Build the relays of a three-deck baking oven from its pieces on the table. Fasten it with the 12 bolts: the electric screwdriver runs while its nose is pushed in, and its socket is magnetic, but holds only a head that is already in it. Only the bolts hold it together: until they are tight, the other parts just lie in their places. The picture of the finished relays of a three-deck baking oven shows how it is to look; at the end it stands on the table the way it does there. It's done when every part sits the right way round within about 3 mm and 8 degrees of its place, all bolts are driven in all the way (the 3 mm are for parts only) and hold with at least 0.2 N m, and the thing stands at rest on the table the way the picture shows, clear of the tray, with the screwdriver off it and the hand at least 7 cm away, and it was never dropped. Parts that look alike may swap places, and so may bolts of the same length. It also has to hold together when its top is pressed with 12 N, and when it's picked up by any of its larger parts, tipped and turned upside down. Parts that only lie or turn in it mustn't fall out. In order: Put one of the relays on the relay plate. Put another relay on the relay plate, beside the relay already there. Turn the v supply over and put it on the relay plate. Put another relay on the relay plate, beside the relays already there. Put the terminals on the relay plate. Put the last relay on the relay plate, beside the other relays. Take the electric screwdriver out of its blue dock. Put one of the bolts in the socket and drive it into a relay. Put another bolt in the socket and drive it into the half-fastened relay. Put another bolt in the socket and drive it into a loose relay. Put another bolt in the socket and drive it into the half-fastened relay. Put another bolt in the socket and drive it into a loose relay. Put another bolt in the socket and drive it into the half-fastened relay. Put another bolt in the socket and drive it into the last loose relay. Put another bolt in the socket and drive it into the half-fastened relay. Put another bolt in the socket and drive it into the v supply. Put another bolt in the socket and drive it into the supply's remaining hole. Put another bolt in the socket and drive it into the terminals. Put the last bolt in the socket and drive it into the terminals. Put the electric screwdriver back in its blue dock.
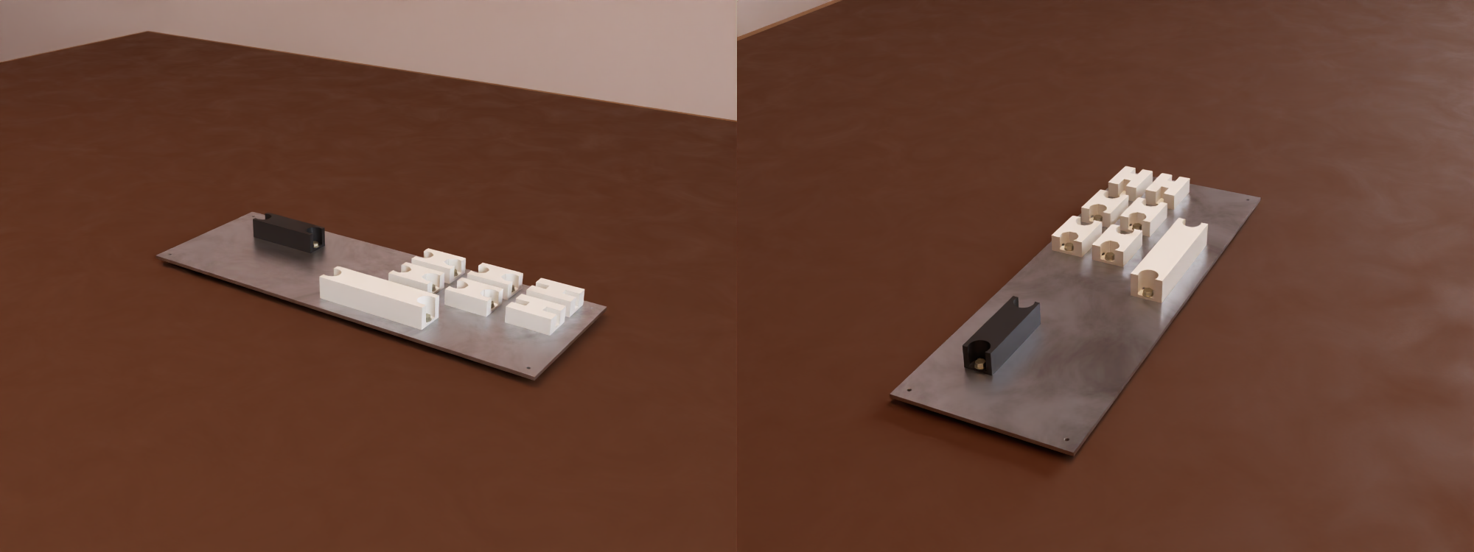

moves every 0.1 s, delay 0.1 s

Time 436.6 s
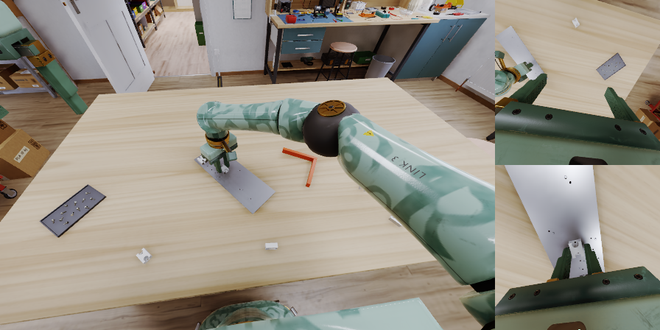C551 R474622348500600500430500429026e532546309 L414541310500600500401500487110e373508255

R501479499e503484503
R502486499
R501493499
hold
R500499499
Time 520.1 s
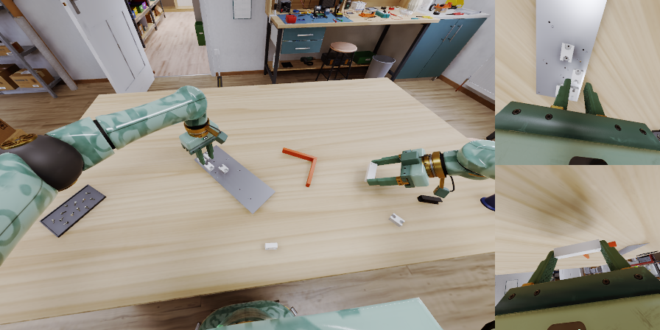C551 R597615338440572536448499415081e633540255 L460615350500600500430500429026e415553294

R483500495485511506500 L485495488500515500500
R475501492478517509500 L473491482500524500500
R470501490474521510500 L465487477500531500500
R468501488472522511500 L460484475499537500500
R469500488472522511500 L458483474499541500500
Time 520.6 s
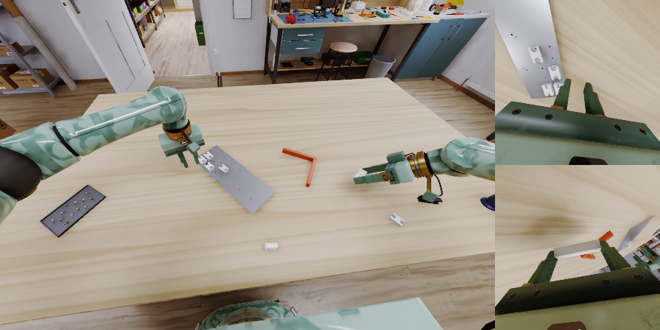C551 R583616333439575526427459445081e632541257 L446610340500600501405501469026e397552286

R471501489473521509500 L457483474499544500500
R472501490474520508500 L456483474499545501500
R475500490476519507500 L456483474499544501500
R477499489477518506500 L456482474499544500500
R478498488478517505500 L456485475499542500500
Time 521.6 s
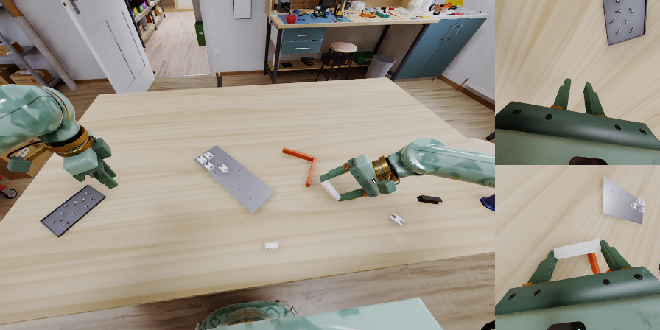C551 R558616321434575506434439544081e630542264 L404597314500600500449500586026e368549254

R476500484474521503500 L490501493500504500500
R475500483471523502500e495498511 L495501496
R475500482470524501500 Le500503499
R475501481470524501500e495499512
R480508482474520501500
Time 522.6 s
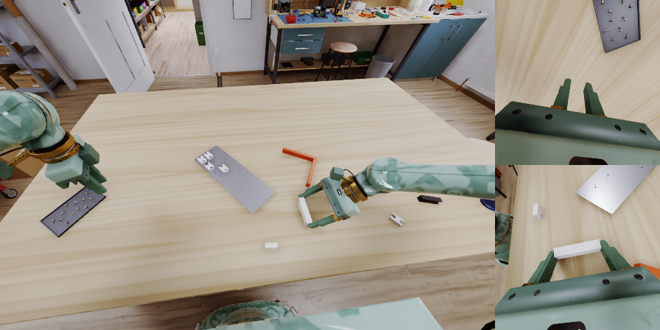C551 R539625307430571491486499599081e624545275 L401598312500600500454500589026e365549249

R500504500
R500502500500500500500
hold
hold
R499500500
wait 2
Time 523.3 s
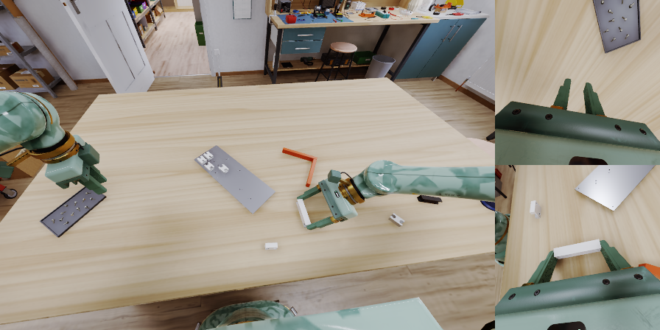C551 R538626307430571491486500599081e624546276 L401598312500600500454500589026e365549249

hold
hold
hold
hold
hold
R500500500500500500514
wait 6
R500499499
R500497499
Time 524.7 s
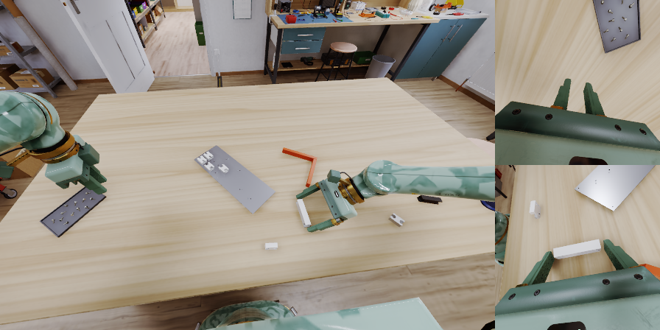C551 R538626307430571491486500599095e624546276 L401598312500600500454500589026e365549249

R501494499
R501490499
R501484499500501500500
R500478498
R500480499
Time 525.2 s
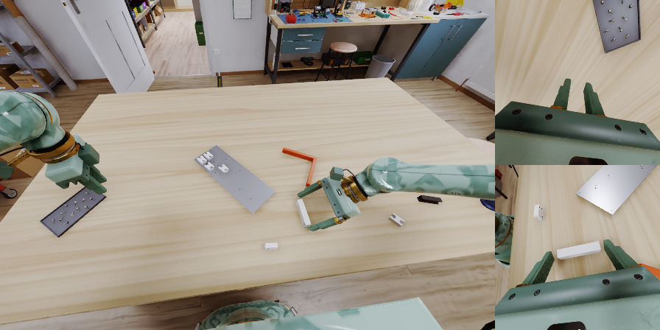C551 R539621306430571491487500599095e626543273 L401598312500600500454500589026e365549249

R500486500
R500492500
hold
R500499499
hold
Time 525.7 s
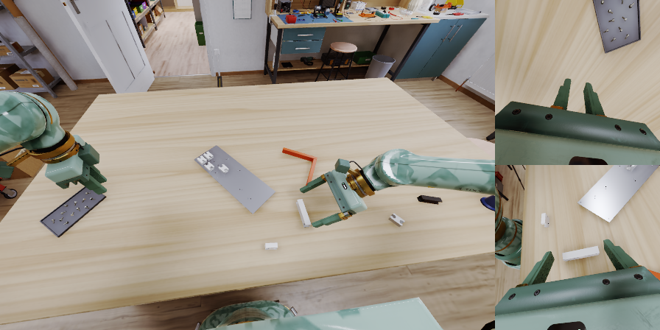C551 R539615306430571491487500599095e627542271 L401598312500600500454500589026e365549249

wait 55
L500499499500500500540
R500499500500499500500 L502500499500500500540
R501498501500497499500 L504500500500500500540
R504498502501492498500 L511501500501501498540
R506497502501486496500 L520502500502502497500
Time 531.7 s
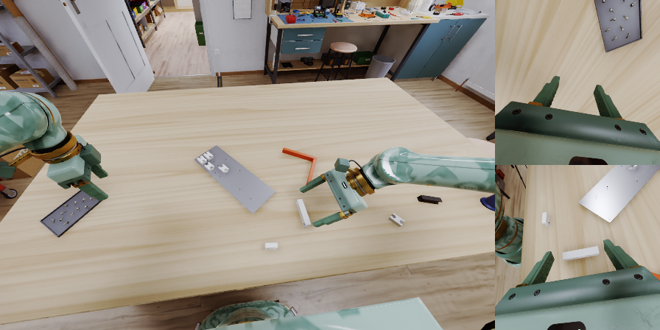C551 R539615307431571489484500599095e626542272 L402598312501600500454500589080e365549249

R508496503502478494500e489493521 L531503499502502495500
R511495505503471492500 L539504498503503494500
R514493507505465491500 L548506497504504492500
R516490507506461491500 L553506497504504491500
R518489508508458491500 L555507496504504490500
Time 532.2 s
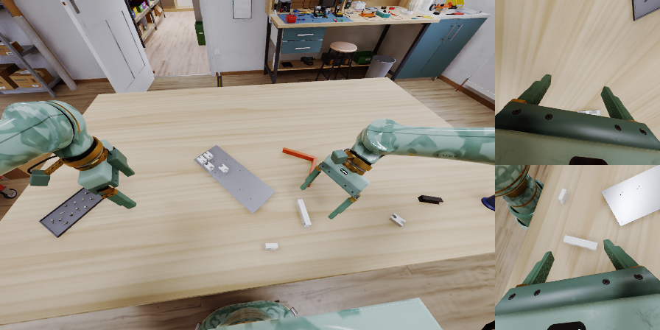C551 R546611310457582462432499574095e618537285 L425601311513599506459500591095e369554255

R518489510510457492500 L555507497504505490500
R518489511511457494500 L555506497503505490500
R518489512511457495500e485487514 L554505497503505490500
R518489514512457497500 L555505496504505490500
R516489516512457499500 L555505496504504490500e524525514
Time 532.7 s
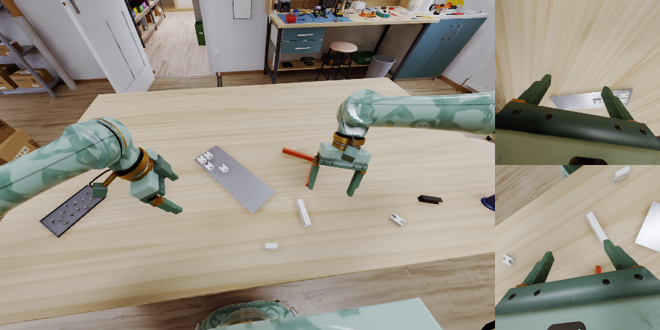C551 R555606316495592460401499511095e611533293 L451604310529595509467501594095e376562262

R515489517512457501500 L556506498503504489500
R515489516512458503500 L557506499503505489500
R514488515511458505500 L557507497503505490500
R512487514510458506500 L558507496503504490500
R511489514508460508500 L557506497503504489500
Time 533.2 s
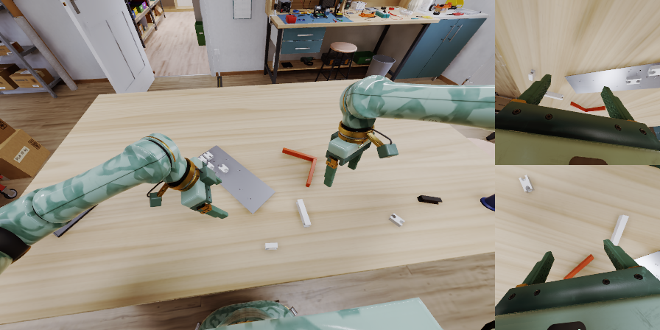C551 R563599325512599488428500431095e614532290 L485608308549587511476501597095e395577272

R511491514507462508500 L555506498503504489500
R511495513505468507500 L555505496503504490500e537525502
R510499512503474506500 L556505494502505490500
R508502510502482505500 L557507494502504490500
R506503508502489503500 L556509496502503492500
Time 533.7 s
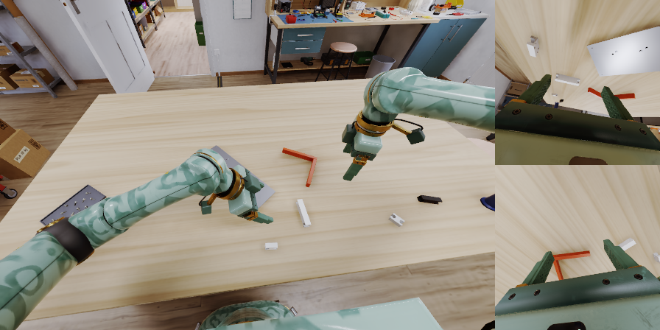C551 R568598332502600500474500403095e620536283 L515611307565576510484501599095e415589274

R504502505 L552510497502502494500
R502501502500499501500 L545509498501502496500
R500500501 L533508499
L522507500501500499500
L512505500
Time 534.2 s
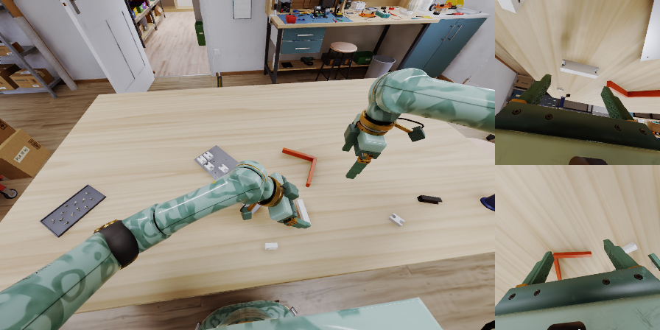C551 R569598334501600500478500402095e620536283 L536616306570571509487501599095e432593274

L506502500
hold
hold
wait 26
L500501500
L500504500
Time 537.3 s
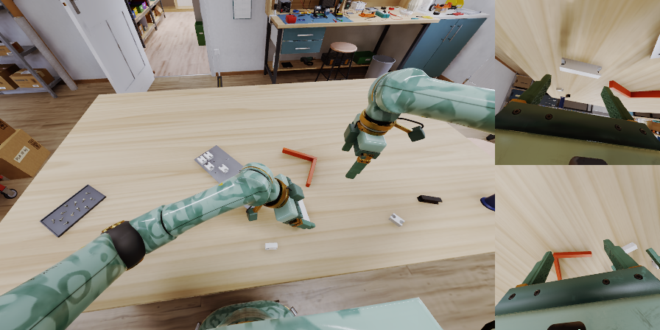C551 R569598334501600500478500402095e620536283 L538616306570571509487500599095e434593274

L499510499
L499514499
L500515500
L501514501500499500500
L501511500
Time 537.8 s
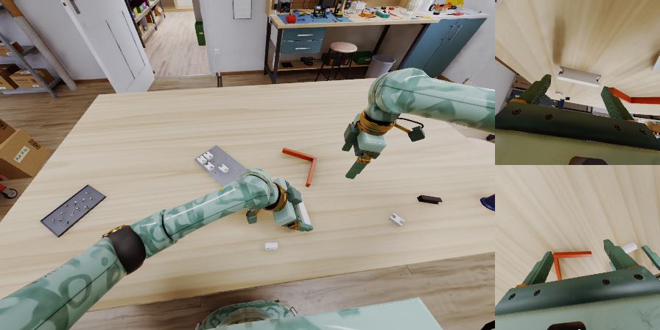C551 R569598334501600500478500402095e620536283 L538623306570571509487500599095e434595272

L500508499
hold
L500502500
L500500500500500500460
L500500500500500500460
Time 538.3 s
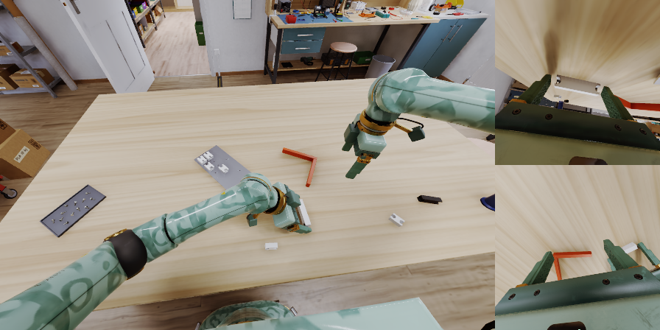C551 R569598334501600500478500402095e620536283 L538626306570571509486501599095e435596271

L500499500500500500460
L500499499500500499490
L500499499500500499490e501502497
L500500500500500500490
hold
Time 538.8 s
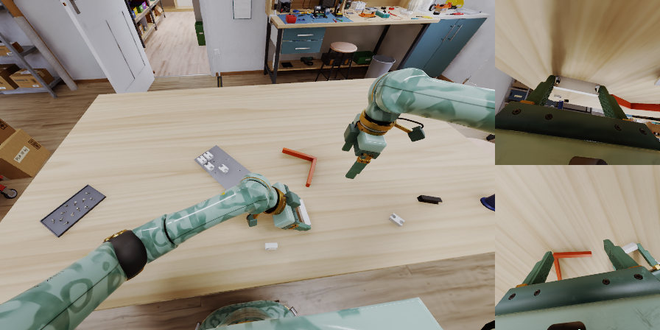C551 R569598334501600500478500402095e620536283 L538626306570571509486501599081e434596270

L500499499
L499498499
L499493499
R500499499 L500487500
L500481501
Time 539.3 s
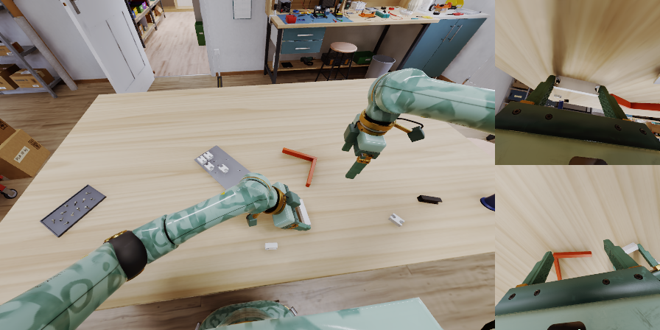C551 R569598334501600500478500402095e620536283 L538624306570571509486501599081e434596271

L500477501
L500480500
L500487499
L500494499
hold
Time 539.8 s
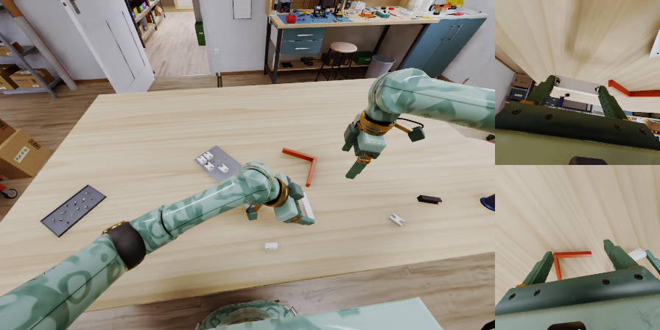C551 R569598334501600500478500402095e620536283 L538615307570571509486501599081e434593274

hold
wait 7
L499499500500501501500
L496500501500504503500
L492501503500509506500
L486502506500516510500
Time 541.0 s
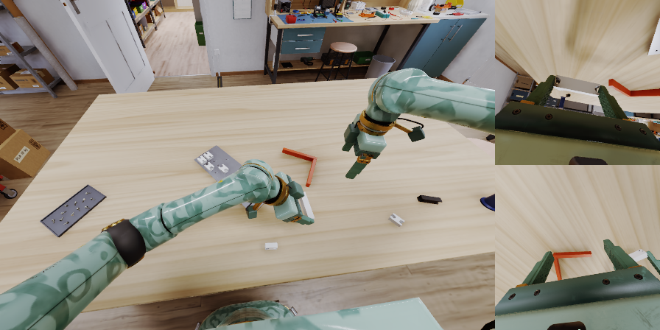C551 R569598334501600500478500402095e620536283 L537615307568573506490500600081e434590277

L480503510500523515500
L475502514502529519500
L471502516506534521500
L468502518509537522500
L466500521512538522500
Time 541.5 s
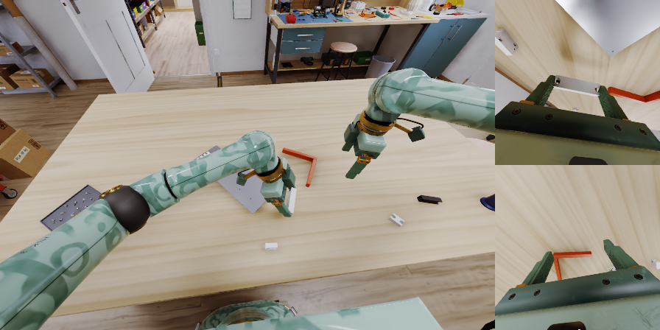C551 R569598334501600500478500402095e620536283 L524617314539590483540499592081e440572290

L467499523515538520500
L467500525518539518500
L468500526521539515500
L470498526523538512500
L472497527524538509500
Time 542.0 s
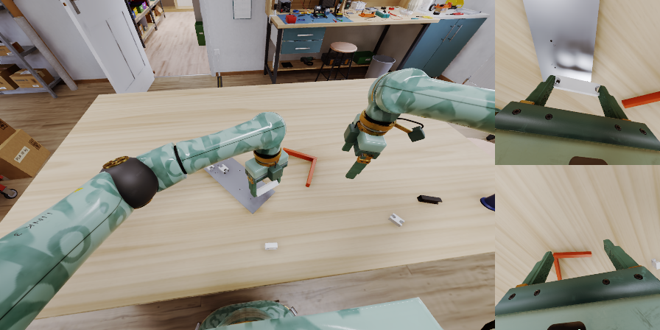C551 R569598334501600500478500402095e620536283 L507617326500600501591499542081e441565293

L475496528525538505500
L476496529525538501500
L478496528525538497500
L480496526524537494500
L479497524521535492500
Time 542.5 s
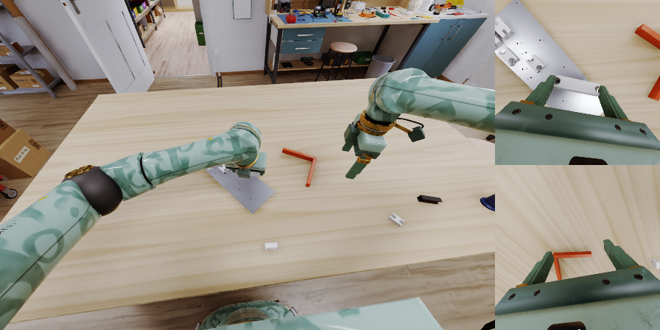C551 R569598334501600500478500402095e620536282 L494616341513589543596499472081e418571288

L479500522518531490500
L482504520514525490500
L485507517509517492500
L488507514505510495500
L491507510503505497500
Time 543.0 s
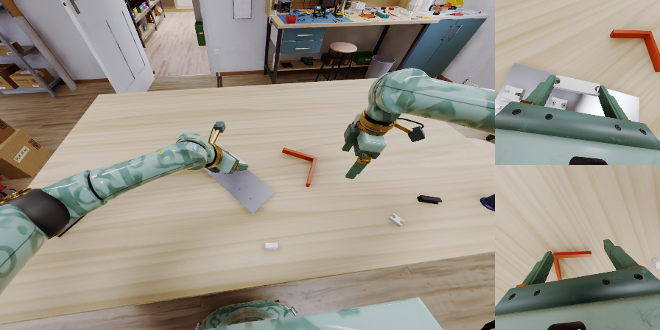C551 R569598334501600500478500402095e620536283 L485617352547572551574500433081e402572280

L495504505
L497502501
hold
hold
hold
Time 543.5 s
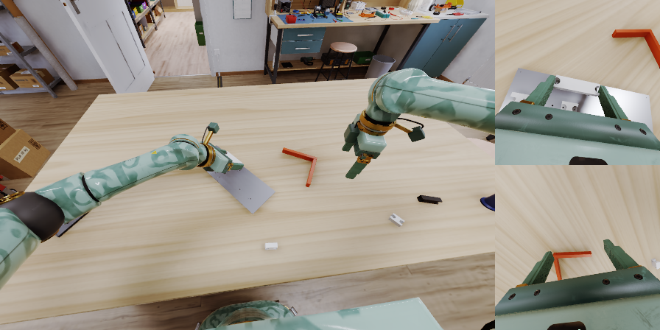C551 R569598334501600500478500402095e620536283 L483619354549571551572500431081e401573279

L500499500
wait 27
L500500499
L500501499
L499504500
L499506500
L500507500
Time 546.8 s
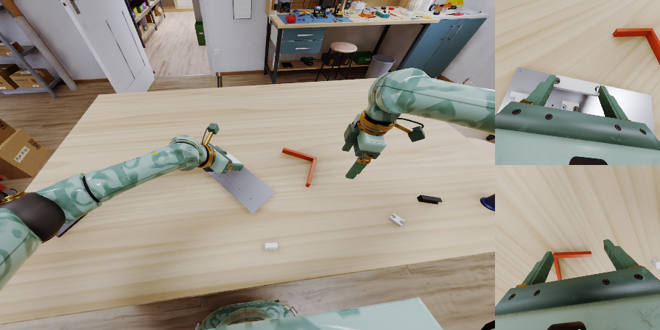C551 R569598334501600500478500402095e620536283 L482620354549571551572500431081e401573279

L500507499
L500506499
L500505500
L500504500
L500503499
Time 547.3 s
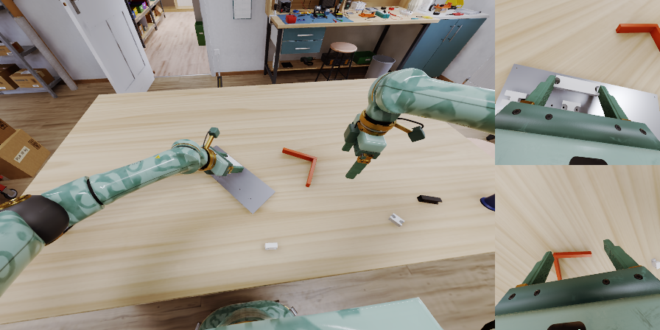C551 R569598334501600500478500402095e620536283 L482624355550571551572500430081e402574279

L500504499
hold
hold
L500503500
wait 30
L499502500
L499502499499500501514
L499501499499500501508
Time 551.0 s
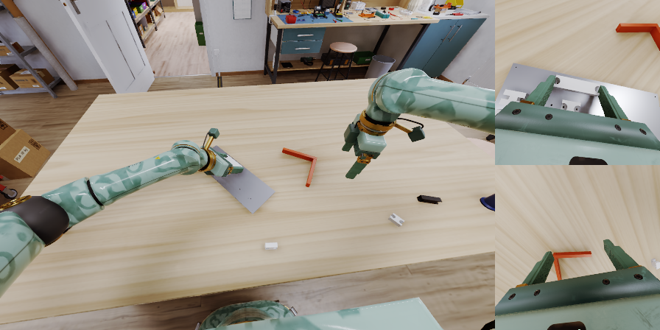C551 R569598334501600500478500402095e620536283 L482624354549571551572500431094e402575279

L500500500500499500500
hold
hold
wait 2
L500498499
L500496499
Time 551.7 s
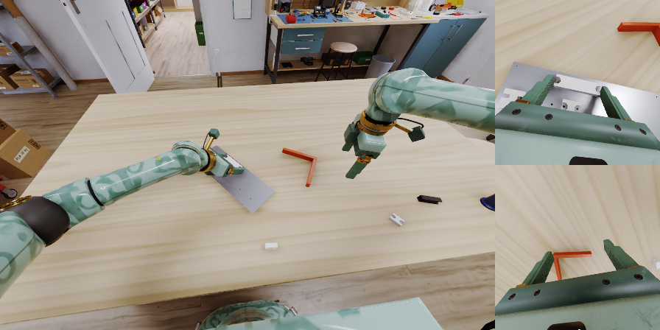C551 R569598334501600500478500402095e620536283 L482624354549571551573500431089e402575279

L501492500
L501489500
L501483500
L500478500
L500481500
